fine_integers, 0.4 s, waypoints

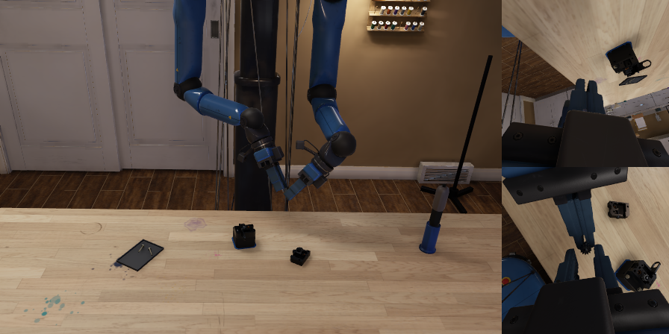R 389 62 132, 50 41 -77, 85 -38 35, 25. L 411 90 115, 3 -65 -76, 85 -38 36, 4. Base. Camera 1633 -74 877, -88 3 -48, 2 100 3
38946,6190,13201,-23564,-17253,-10599,2478,41079,9012,11520,21569,12218,-4092,391,0,0,0

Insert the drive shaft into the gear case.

39550,6378,12601,-23492,-17310,-10596,0,41122,9039,11539,21638,12204,-4092,11,68,-56,0
